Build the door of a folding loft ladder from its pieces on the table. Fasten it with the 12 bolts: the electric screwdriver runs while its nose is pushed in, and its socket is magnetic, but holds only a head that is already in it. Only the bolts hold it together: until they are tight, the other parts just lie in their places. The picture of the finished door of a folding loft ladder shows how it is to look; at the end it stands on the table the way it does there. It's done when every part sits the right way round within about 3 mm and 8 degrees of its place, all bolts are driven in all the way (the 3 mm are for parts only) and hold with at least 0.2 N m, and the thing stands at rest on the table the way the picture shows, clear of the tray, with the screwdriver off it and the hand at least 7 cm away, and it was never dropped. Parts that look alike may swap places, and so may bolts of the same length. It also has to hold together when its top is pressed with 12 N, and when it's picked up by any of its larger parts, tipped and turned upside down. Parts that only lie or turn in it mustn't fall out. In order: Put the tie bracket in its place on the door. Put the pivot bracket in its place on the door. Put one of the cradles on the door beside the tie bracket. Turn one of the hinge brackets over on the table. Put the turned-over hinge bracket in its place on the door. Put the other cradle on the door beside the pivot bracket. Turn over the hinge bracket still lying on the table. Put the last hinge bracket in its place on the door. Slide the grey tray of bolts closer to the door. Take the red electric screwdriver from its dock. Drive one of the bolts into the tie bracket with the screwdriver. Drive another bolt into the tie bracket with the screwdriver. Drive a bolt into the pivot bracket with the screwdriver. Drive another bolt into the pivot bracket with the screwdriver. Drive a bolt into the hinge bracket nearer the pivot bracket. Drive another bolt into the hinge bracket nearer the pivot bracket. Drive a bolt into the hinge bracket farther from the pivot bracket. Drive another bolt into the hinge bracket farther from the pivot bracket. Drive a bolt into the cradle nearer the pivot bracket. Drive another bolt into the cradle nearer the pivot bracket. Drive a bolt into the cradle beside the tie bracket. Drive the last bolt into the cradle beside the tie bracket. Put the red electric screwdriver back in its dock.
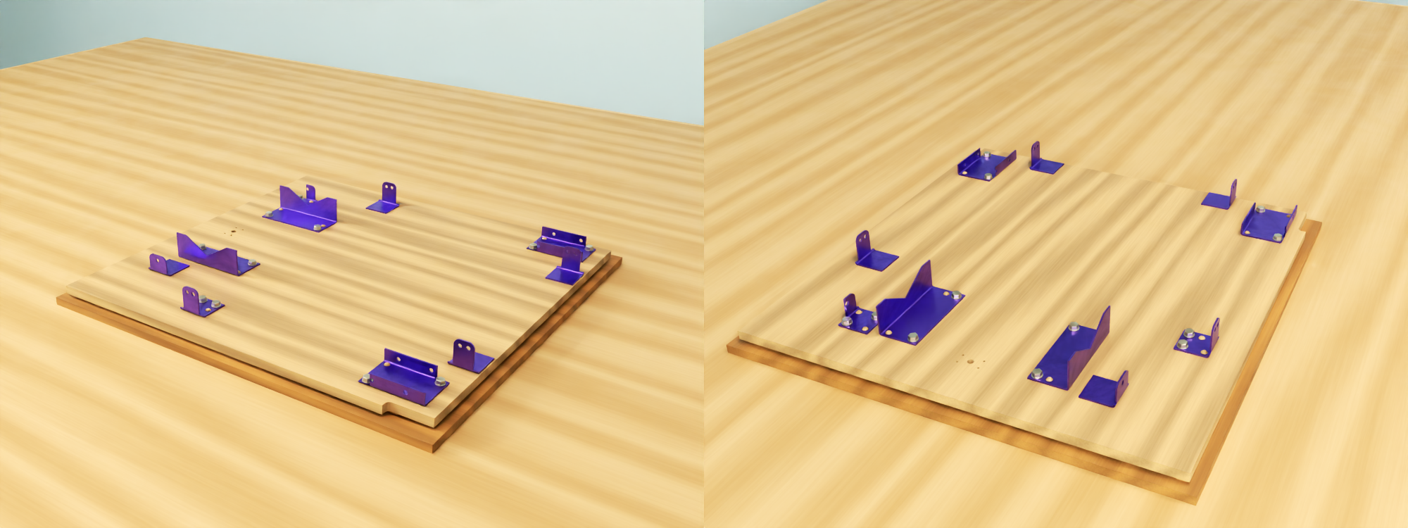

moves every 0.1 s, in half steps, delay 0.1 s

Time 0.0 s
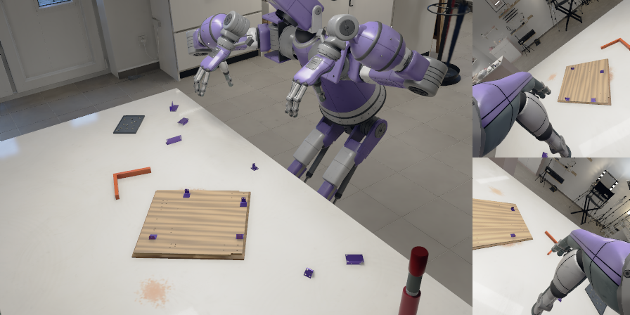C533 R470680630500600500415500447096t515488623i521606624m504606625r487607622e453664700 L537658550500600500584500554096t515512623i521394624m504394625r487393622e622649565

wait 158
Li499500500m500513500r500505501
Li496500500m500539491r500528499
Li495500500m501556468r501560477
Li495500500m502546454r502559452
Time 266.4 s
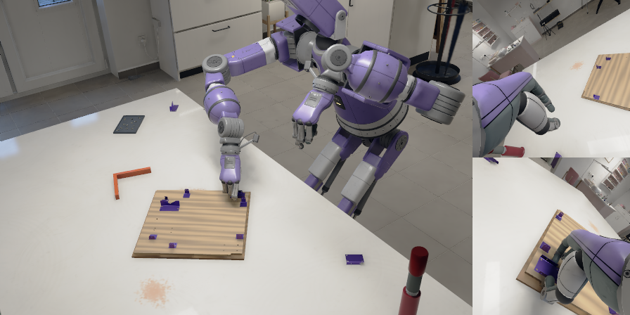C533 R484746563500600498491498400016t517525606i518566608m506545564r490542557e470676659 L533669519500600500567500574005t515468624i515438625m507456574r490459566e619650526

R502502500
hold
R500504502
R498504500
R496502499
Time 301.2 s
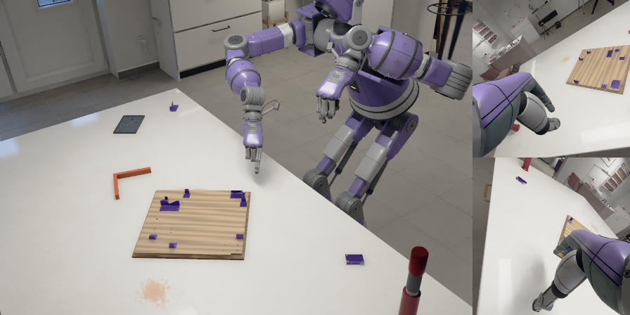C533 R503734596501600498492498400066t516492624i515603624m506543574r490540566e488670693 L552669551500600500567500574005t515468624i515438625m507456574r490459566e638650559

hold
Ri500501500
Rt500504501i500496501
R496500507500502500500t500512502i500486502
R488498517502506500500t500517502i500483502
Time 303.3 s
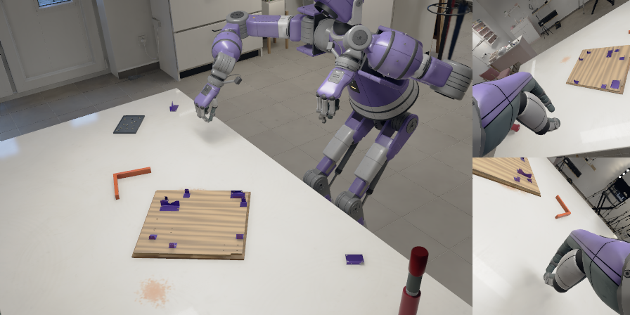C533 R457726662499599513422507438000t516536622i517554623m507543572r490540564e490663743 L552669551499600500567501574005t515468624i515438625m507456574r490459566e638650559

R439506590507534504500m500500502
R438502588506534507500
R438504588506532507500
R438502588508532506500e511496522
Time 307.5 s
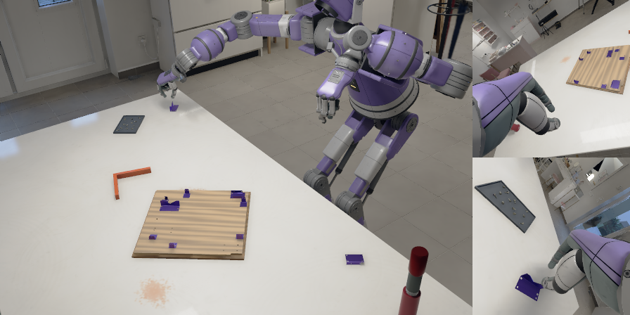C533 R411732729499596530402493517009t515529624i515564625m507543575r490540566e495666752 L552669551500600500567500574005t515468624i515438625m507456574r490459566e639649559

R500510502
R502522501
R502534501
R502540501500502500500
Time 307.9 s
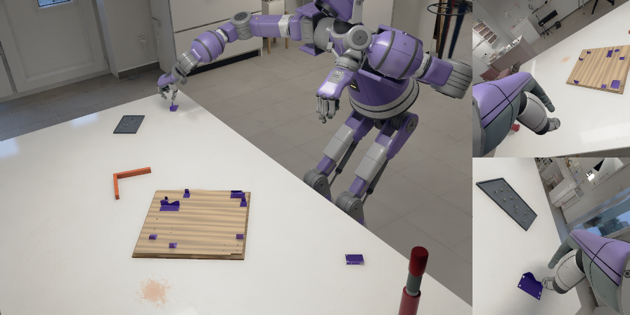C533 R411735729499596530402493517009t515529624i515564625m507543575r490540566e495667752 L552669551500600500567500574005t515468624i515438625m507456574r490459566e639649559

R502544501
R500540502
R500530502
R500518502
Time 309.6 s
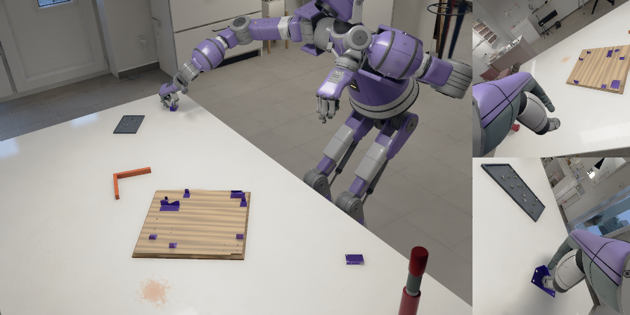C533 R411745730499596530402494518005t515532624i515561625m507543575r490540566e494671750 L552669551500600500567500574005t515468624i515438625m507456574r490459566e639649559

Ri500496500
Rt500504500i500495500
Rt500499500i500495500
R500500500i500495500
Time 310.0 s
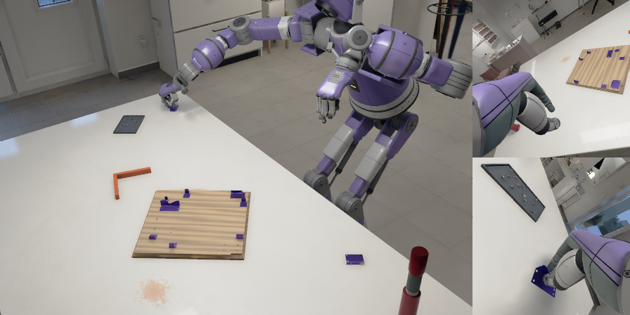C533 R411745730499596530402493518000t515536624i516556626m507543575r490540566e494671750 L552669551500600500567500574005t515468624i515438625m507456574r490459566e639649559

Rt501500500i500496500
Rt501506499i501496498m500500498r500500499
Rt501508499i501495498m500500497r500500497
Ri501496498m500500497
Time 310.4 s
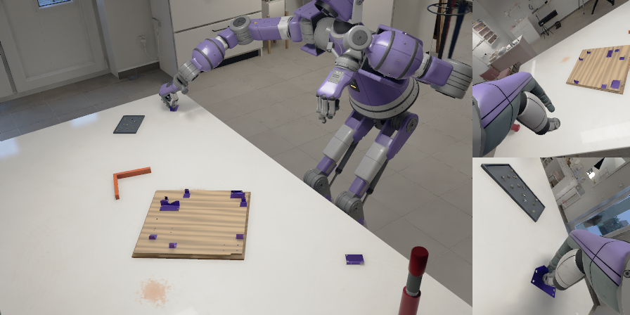C533 R411745730499596530402493518000t515537624i517551625m507543574r490540565e494671750 L552669551500600500567500574005t515468624i515438625m507456574r490459566e639649559

Rm500500497r500500497
Rt500504499i501495499m500500497r500500497
Rm500500497
Rm500500497r500501498
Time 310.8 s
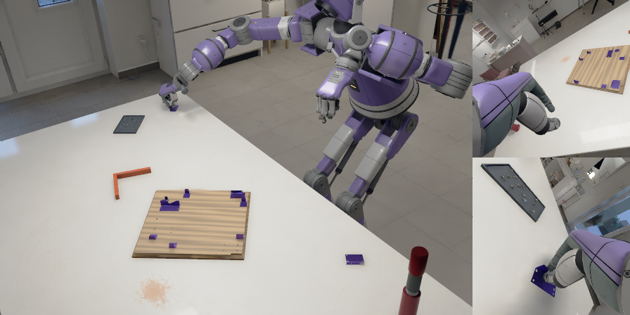C533 R411745730499596530402493518000t515539624i517551625m507543570r490540561e494671750 L552669551500600500567500574005t515468624i515438625m507456574r490459566e639649559

Rt500505499i501494498r500501498
Rm500501498
R500498500r500501499
R500492500
R500476502i500495498
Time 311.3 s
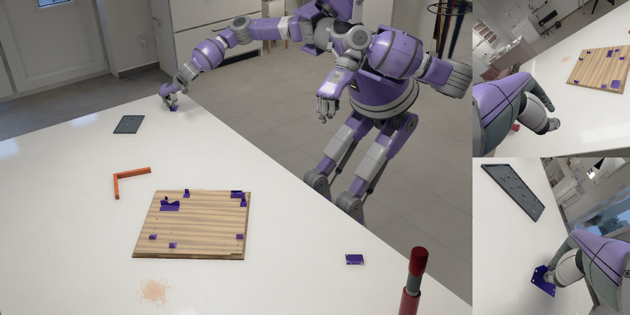C533 R411745730499596530402493518000t515539625i517551625m507544567r490541559e494671750 L552669551500600500567500574005t515468624i515438625m507456574r490459566e639649559

R500456502
R500438502
R500426500e506470515
R500436500
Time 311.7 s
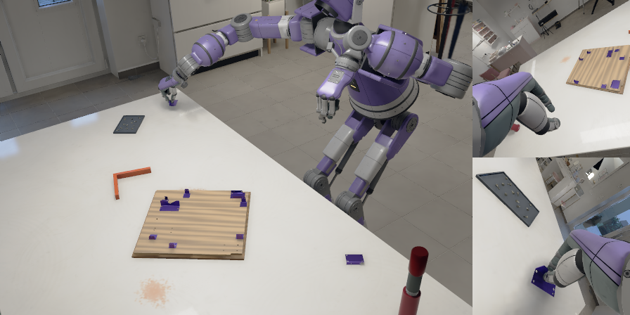C533 R411736730499596530402493518000t515539625i517551625m507544567r490542559e496668752 L552669551500600500567500574005t515468624i515438625m507456574r490459566e639649559

R500452498
R500476500
hold
hold
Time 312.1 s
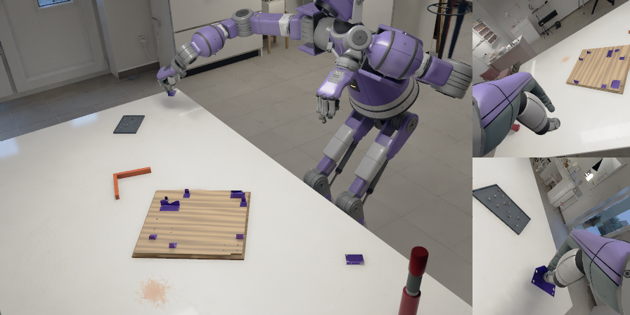C533 R411726730499596529402493518000t515539625i517551625m507544567r490542559e496664754 L552669551500600500567500574005t515468624i515438625m507456574r490459566e639649559

Rt501506498
hold
hold
Rt501505498
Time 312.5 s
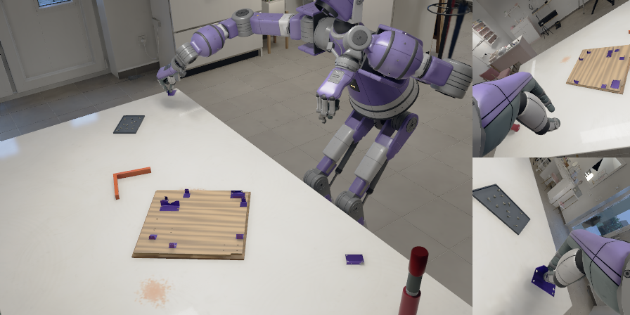C533 R411726730499596530402493518000t515539624i517551625m507544567r490542559e496664754 L552669551500600500567500574005t515468624i515438625m507456574r490459566e639649559

hold
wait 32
B501503500
B503506500
B505508500
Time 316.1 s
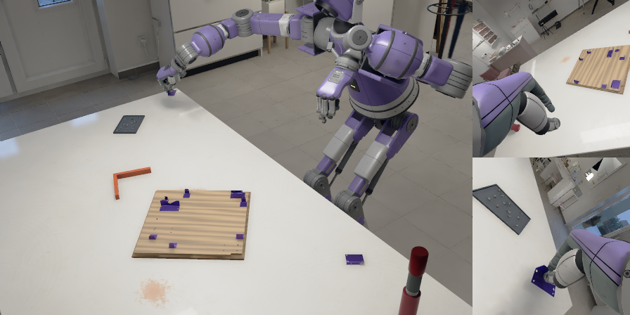C533 R411726730499596529402493518000t515539624i517551625m507544567r490542559e496664754 L552669551500600500567500574005t515468624i515438625m507456574r490459566e639649559

B506511500
B507514500
B508517500
B509519500
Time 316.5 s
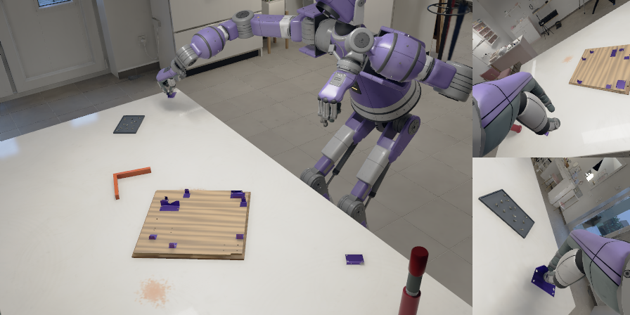C533 R412726724499596529402493518000t515539624i517551625m507544567r490542559e497664749 L553669545500600500567500574005t515468624i515438625m507456574r490459566e639649554

B511522500
B512524501
B513526501
B514528500
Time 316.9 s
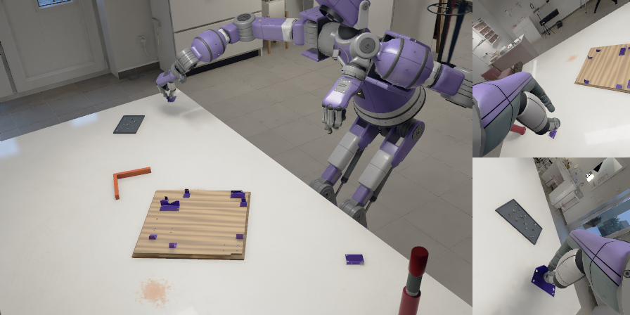C533 R413726713499596530402493518000t515539624i517551625m507544567r490542559e498664739 L554669534500600500567500574005t515468624i515438625m507456574r490459566e640649544

B515531500
B516533500
B517534500
B518536500
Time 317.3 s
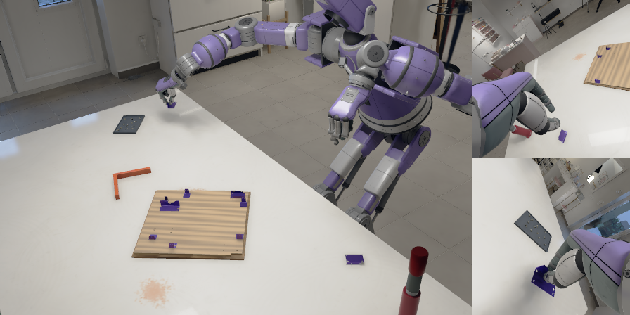C533 R415726699499596530402493518000t515539624i517551625m507544567r490542559e500664725 L556669520500600500567500574005t515468624i515438625m507456574r490459566e642649530

B519537501
B519538501
B520540500
B520541500
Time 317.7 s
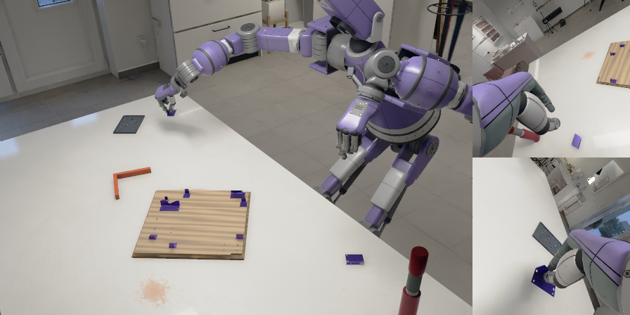C533 R416726681499596530402493517000t515539624i517551625m507544567r490542559e501664708 L558669502500600500567500574005t515468624i515438625m507456574r490459566e644649513

B521542500
B520541501
B521542500
B521541500
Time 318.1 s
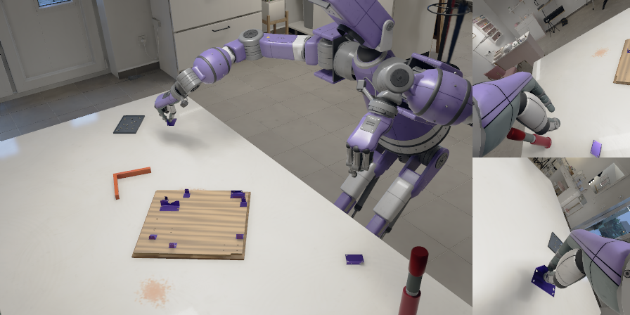C533 R419726661499596530402493517000t515539624i517551625m507544567r490542559e504664688 L561669483500600500567500574005t515468624i515438625m507456574r490459566e647649494

B521541500
B520540501
B520540501
B519539500
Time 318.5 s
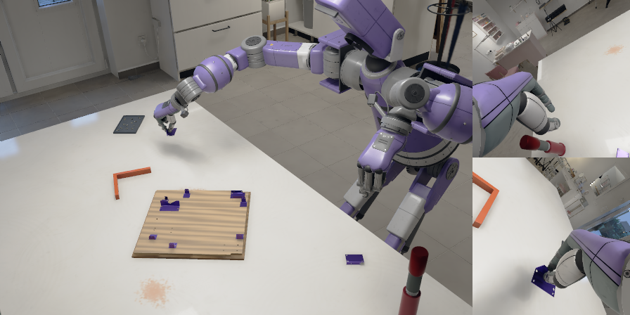C533 R421726642499595530402493517000t515539624i517551625m507544567r490542559e506664669 L563669464500600500567500575005t515468624i515438625m507456574r490459566e649649474

B519539500
B519538500
B518536501
B517535500
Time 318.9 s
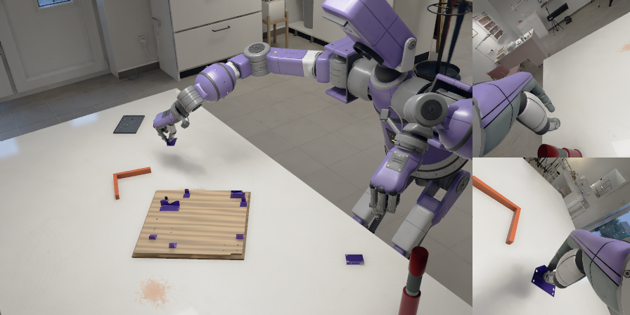C533 R423726624499595530402493517000t515539624i517551625m507544567r490542559e508664651 L565669446500600500567500575005t515468624i515438625m507456574r490459566e651649456

B516533500
B516531500
B515529501
B513526501
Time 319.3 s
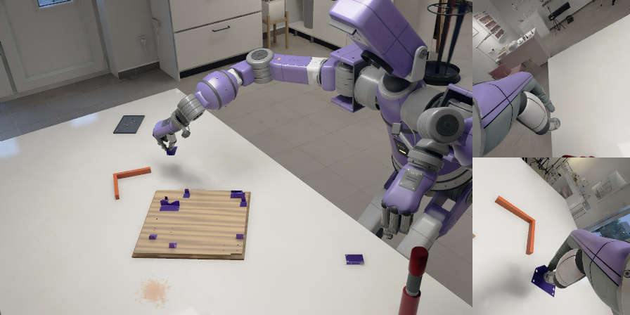C533 R425726609499595530402493517000t515539624i517551625m507544567r490542559e510664635 L567669431500600500567500575005t515468624i515438625m507456574r490459566e653649441

B512525500
B511523500
B510520500
B509517500
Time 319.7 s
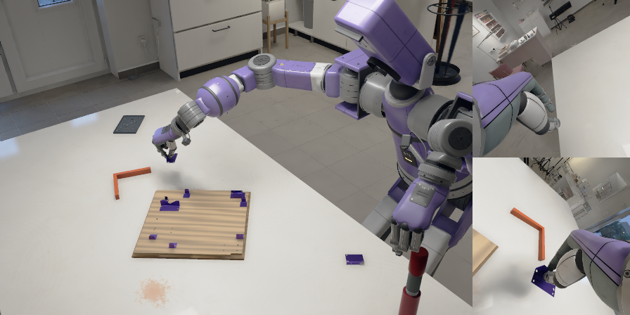C533 R426726598499596530402493517000t515539624i517551625m507544567r490542559e511664624 L569669419500600500567500575005t515468624i515438625m507456574r490459566e655649429

B507514500
B506512500
B504509500
B503506500
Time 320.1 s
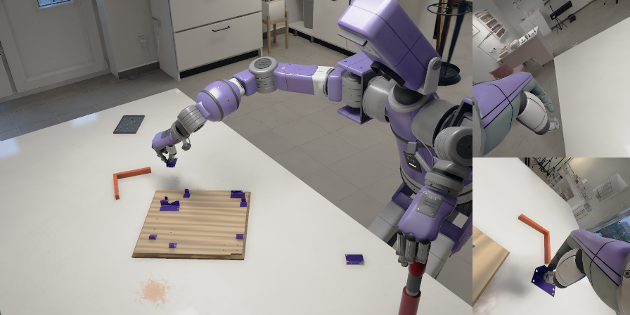C533 R427726591499596530402493517000t515539624i517551625m507544567r490542559e512664617 L569669413500600500567500575005t515468624i515438625m507456574r490459566e656649422

hold
hold
hold
hold
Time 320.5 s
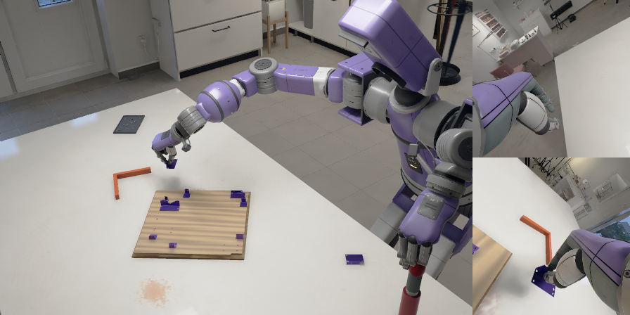C533 R427726590499596530402493517000t515539624i517551625m507544567r490542559e512664615 L570669412500600500567500575005t515468624i515438625m507456574r490459566e656649421

hold
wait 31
R500498490500494500500
R500496475498486499500
R501496452496472499500
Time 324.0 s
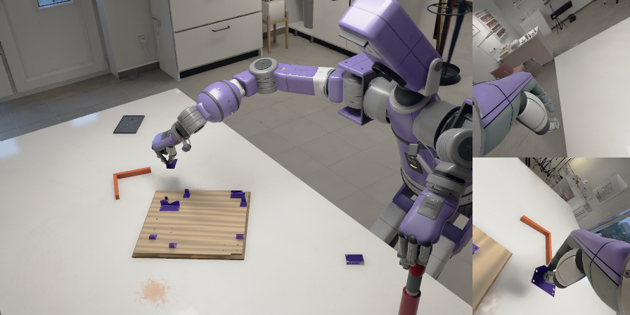C533 R427726590498596530401493515000t515539624i517551625m507544567r490542559e512664615 L570669412500600500567500575005t515468624i515438625m507456574r490459566e656649421

R503496432496458499500
R504496411495444497500
R503496399493434497500
R504500392494430499500
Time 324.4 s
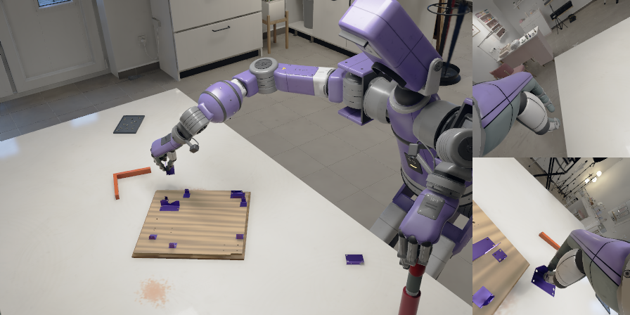C533 R427725576492596526401495488000t515539624i517551625m507544567r490542559e512664615 L570669412500600500567500575005t515468624i515438625m507456574r490459566e656649421

R506504394496430501500e487498478
R505510390499430502500
R503514390499430504500
R503522390501432504500
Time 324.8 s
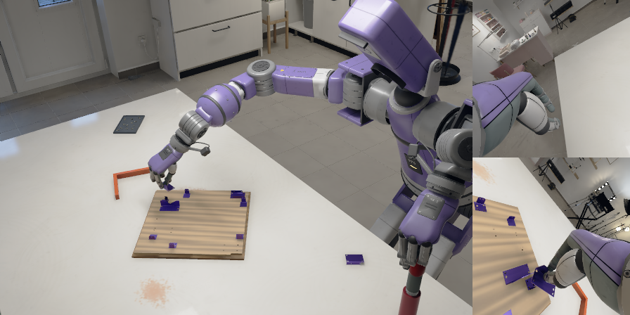C533 R428726553481597517419495441000t515539624i517551625m507544567r490542559e509664610 L570669412500600500566500575005t515468624i515438625m507456574r490459566e656649421

R500528395504434507500
R501530405504440507500
R503528415504446507500
R502522436504460507500
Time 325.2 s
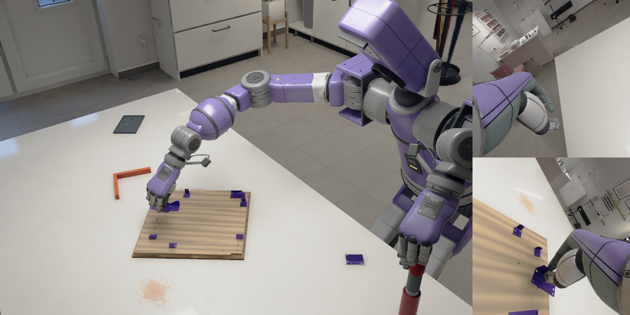C533 R428731531472596508455494411000t515539624i517551625m507544567r490542559e504669597 L570669412500600500567500575005t515468624i515438625m507456574r490459566e656649421

R501514461501474506500
R499506480500486502500
hold
hold
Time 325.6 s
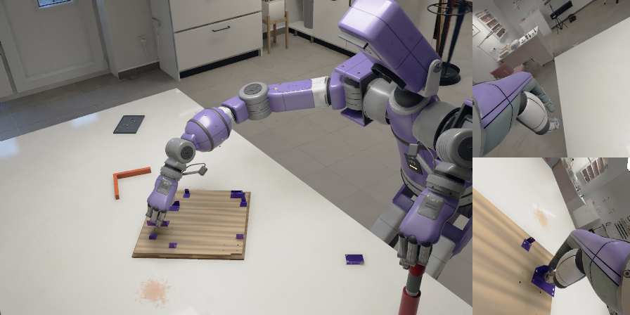C533 R428735521468595503476494403000t515539624i517551625m507544567r490542559e503674589 L570669412500600500567500575005t515468624i515438625m507456574r490459566e656649421

hold
hold
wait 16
R502500500
hold
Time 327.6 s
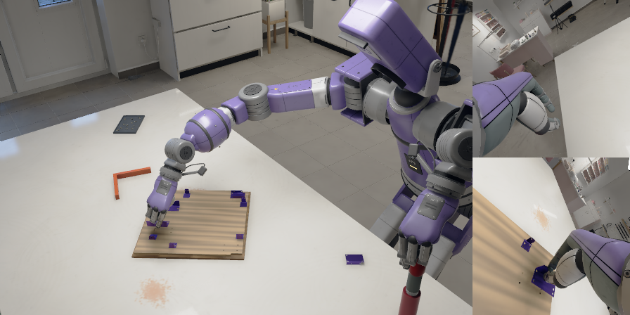C533 R428735521468595503476495403000t515539624i517551625m507544567r490542559e503674589 L570669412500600500567500575005t515468624i515438625m507456574r490459566e656649421

hold
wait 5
R502504501499498502500
R504508501497496503500
R509516504494494501500
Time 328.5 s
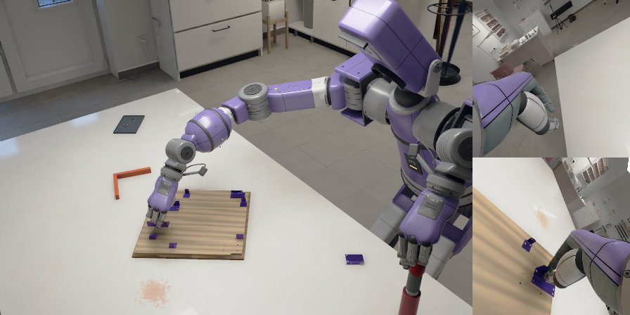C533 R429735521467594502477494403000t515539624i517551625m507544567r490542559e503674589 L570669412500600500567500575005t515468624i515438625m507456574r490459566e656649421

R511520504492492502500
R509520504493494504500
R507518504497496503500
R504514501498498500500
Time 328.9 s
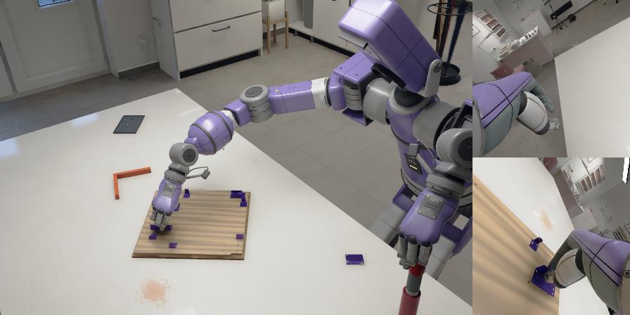C533 R430739521465594496481489402000t515539624i517551625m507544567r490542559e504677592 L570669412500600500567500575005t515468624i515438625m507456574r490459566e656649421

R502510500
hold
hold
hold
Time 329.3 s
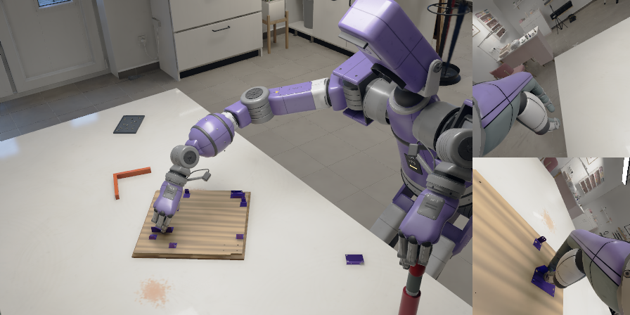C533 R431741522466594495482488402000t515539624i517551625m507544567r490542559e505679592 L570669412500600500567500575005t515468624i515438625m507456574r490459566e656649421

hold
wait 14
R500504500
R500506502500498500500
Ri501496499
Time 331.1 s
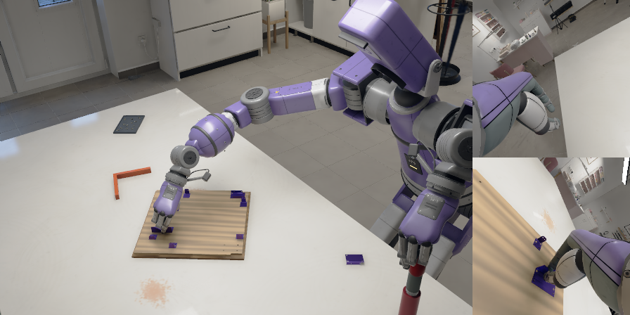C533 R431741521466594495482488402000t515539624i517551625m507544567r490542559e505679592 L570669412500600500567500575005t515468624i515438625m507456574r490459566e656649421

R500504500t502505499
R501502498i501494498
hold
hold
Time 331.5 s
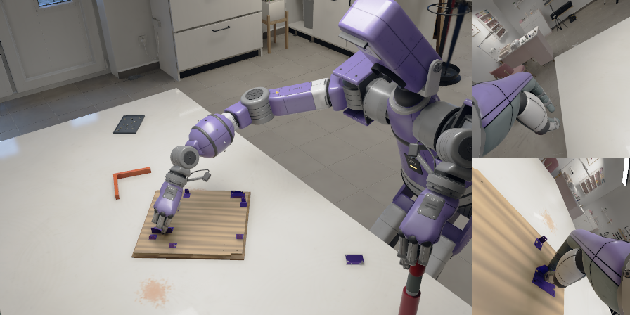C533 R431741521466594495483488402000t515539624i517551625m507544567r490542559e505679592 L570669412500600500567500575005t515468624i515438625m507456574r490459566e656649421

R502502500i501495498
R502502501
R503504503
R500504502e500494500
R499502502
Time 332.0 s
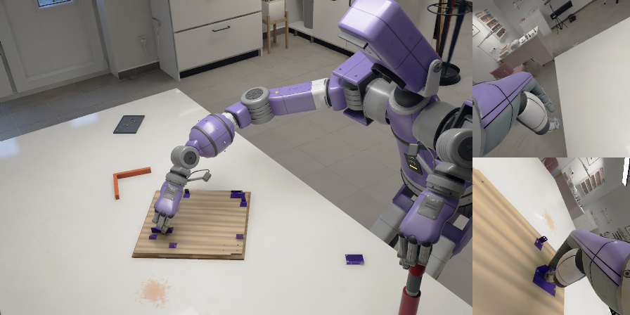C533 R431741522466594495483488402000t514540624i517552626m507544567r490542559e505679592 L570669412500600500567500575005t515468624i515438625m507456574r490459566e656649421

R496502499i501495498
hold
R499504496i501494498
R501504496
